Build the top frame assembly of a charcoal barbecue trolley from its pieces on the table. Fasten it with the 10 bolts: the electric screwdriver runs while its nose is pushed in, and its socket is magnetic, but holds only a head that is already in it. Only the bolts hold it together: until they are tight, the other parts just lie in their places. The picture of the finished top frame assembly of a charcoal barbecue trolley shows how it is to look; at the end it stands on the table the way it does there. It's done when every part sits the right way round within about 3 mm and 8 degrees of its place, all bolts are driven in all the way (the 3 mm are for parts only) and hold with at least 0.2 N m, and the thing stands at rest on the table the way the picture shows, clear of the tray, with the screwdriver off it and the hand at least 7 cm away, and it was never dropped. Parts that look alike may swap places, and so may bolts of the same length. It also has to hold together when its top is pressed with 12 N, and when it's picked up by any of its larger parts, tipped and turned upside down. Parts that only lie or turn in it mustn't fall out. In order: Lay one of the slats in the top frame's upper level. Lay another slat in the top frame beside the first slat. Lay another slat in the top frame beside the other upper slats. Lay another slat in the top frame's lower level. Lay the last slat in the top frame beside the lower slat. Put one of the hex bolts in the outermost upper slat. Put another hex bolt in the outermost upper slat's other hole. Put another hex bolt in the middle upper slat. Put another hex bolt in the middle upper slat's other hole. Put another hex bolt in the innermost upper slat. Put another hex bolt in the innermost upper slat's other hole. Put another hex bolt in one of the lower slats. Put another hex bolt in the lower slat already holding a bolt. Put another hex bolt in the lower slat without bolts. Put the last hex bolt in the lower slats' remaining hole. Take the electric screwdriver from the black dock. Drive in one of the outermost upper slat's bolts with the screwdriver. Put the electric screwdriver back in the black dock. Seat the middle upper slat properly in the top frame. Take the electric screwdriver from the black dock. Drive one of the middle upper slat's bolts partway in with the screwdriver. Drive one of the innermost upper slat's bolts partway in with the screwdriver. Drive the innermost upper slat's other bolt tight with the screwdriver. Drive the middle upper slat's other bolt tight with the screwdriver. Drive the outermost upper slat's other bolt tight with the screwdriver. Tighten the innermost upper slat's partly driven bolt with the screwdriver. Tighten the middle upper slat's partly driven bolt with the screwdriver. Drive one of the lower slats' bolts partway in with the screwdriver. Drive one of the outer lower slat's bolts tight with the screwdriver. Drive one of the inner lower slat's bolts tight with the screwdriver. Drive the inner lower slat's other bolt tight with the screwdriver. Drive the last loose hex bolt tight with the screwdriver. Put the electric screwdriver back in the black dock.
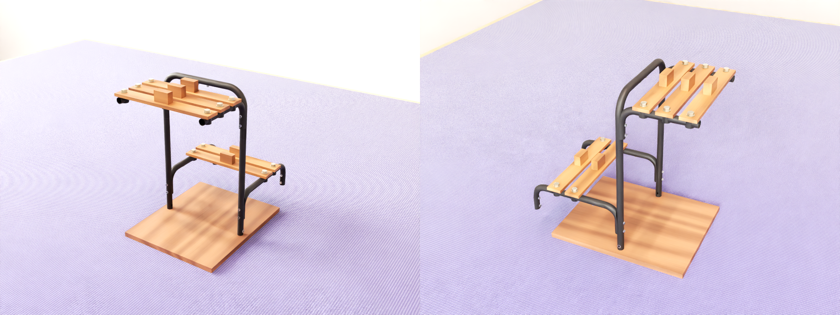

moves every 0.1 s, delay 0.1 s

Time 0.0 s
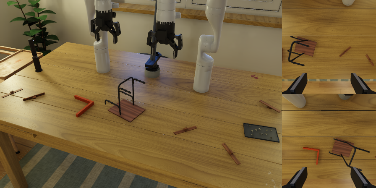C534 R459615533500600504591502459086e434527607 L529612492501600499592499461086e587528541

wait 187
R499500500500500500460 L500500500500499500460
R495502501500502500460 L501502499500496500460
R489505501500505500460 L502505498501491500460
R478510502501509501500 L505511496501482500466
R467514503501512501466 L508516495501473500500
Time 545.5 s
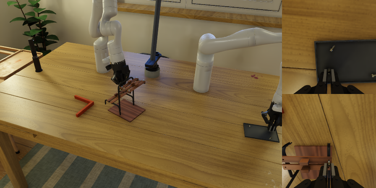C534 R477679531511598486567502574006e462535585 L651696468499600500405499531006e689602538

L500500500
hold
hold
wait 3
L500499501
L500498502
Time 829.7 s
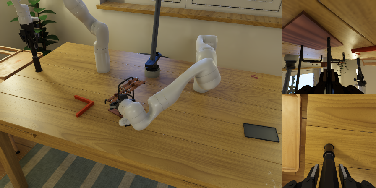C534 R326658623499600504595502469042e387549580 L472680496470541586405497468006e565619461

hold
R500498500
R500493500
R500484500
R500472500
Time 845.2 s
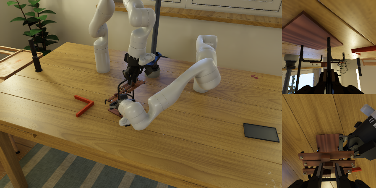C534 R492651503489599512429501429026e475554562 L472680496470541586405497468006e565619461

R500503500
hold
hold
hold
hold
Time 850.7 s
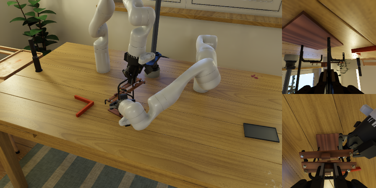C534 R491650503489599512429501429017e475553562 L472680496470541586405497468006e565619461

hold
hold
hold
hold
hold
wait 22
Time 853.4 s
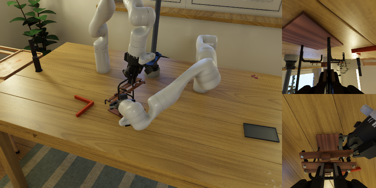C534 R492650503489599512429501429017e476553562 L472680496470541586405497468006e565619461

hold
hold
hold
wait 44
R500500501500499500500
R501500501500498500500
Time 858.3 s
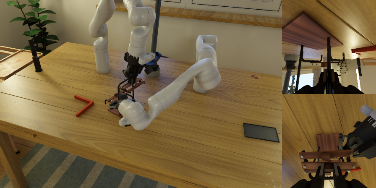C534 R492650503489599512429501429017e476553562 L472680496470541586405497468006e565619461

R502500501500497500500
R502500502500497500500
R501501502500497500500
R501501502500497500500
R501500501
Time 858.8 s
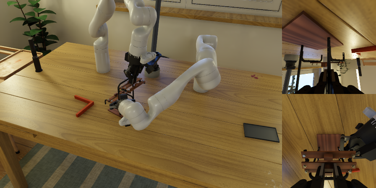C534 R492650504488599512433501426017e476553563 L472680496470541586405497468006e565619461

hold
hold
hold
hold
hold
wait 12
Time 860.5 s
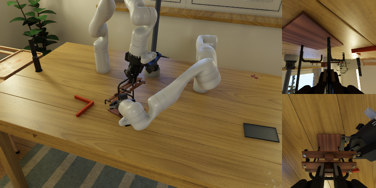C534 R492650504488599512434501425017e476553563 L472680496470541586405497468006e565619461

hold
hold
hold
hold
hold
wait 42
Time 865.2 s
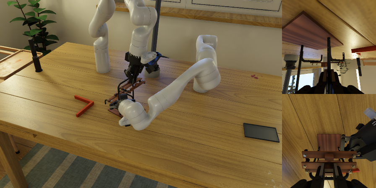C534 R492650504488599512434501425017e476553563 L472680496470541586405497468006e565619461

hold
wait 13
R500502500500500501500
R500503500500500502500
hold
hold
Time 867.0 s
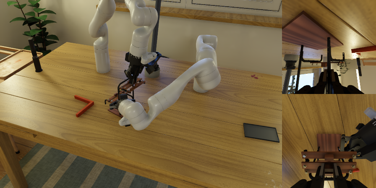C534 R492651504487598512434500425017e477553563 L472680496470541586405497468006e565619461

hold
hold
hold
hold
hold
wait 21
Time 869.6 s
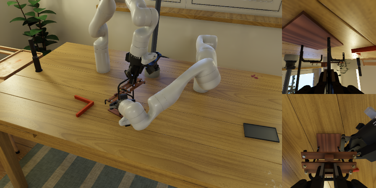C534 R492651504486598511434500425017e477553563 L472680496470541586405497468006e565619461

hold
hold
R500501500
R500503500
hold
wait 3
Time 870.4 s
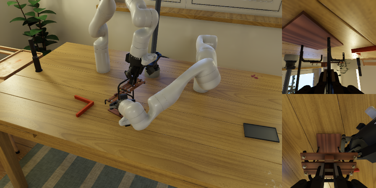C534 R492652504486598512434500425017e477553563 L472680496470541586405497468006e565619461

hold
hold
hold
hold
hold
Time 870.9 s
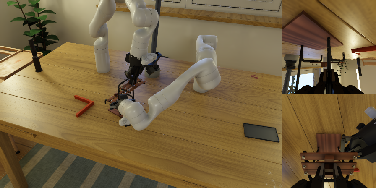C534 R492651504486598511434500425017e477553563 L472680496470541586405497468006e565619461

hold
hold
hold
hold
hold
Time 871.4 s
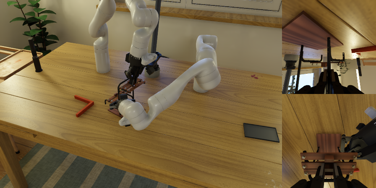C534 R492651504486598511434500425017e477553563 L472680496470541586405497468006e565619461

hold
hold
hold
hold
hold
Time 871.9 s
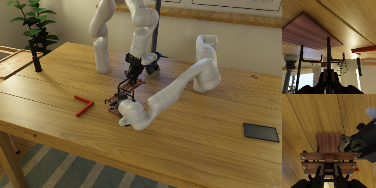C534 R492651504486598511434500425017e477553563 L472680496470541586405497468006e565619461

hold
hold
hold
hold
hold
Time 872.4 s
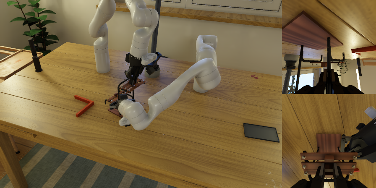C534 R492651504486598511434500425017e477553563 L472680496470541586405497468006e565619461

hold
hold
hold
hold
R500502500
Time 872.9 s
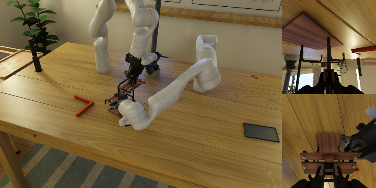C534 R492651504486598511434500425017e477553563 L472680496470541586405497468006e565619461

R500504500501500501500
hold
hold
hold
R500501500
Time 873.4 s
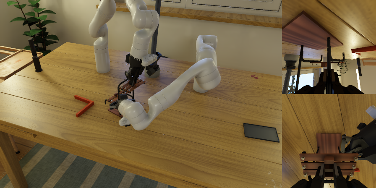C534 R492652504486598513434500425017e478554562 L472680496470541586405497468006e565619461

hold
hold
hold
hold
hold
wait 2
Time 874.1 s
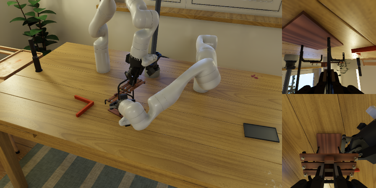C534 R492652504486598513434500425017e478554562 L472680496470541586405497468006e565619461

hold
hold
hold
hold
hold
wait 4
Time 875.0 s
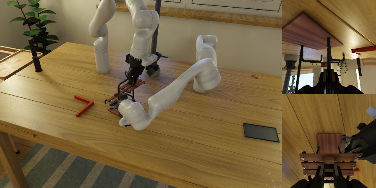C534 R492652504486598513434500425017e478554562 L472680496470541586405497468006e565619461

hold
hold
hold
hold
hold
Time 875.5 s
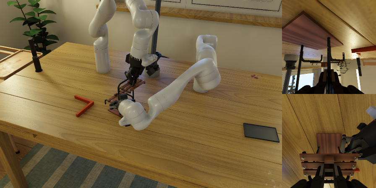C534 R492652504486598513434500425017e478554562 L472680496470541586405497468006e565619461

hold
hold
hold
hold
hold
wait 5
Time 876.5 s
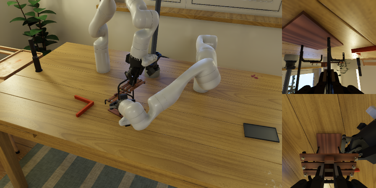C534 R492652504486598513434500425017e478554562 L472680496470541586405497468006e565619461

hold
hold
hold
hold
hold
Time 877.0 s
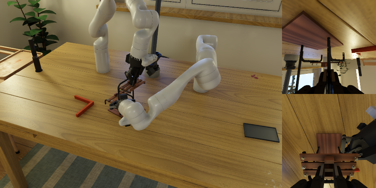C534 R492652504486598513434500425017e478554562 L472680496470541586405497468006e565619461

hold
hold
hold
hold
hold
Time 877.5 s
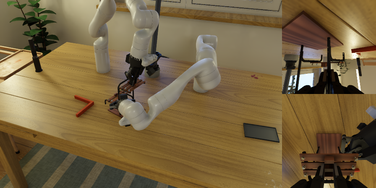C534 R492652504486598513434500425017e478554562 L472680496470541586405497468006e565619461

hold
hold
hold
hold
hold
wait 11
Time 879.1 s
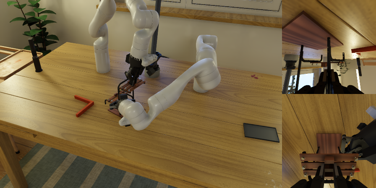C534 R492652504486598513434500425017e478554562 L472680496470541586405497468006e565619461

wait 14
R500501500500500500515
R500501500500500500508
hold
hold
hold
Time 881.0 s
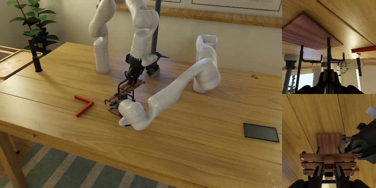C534 R493652504486598513434500425025e478554562 L472680496470541586405497468006e565619461

hold
hold
hold
hold
hold
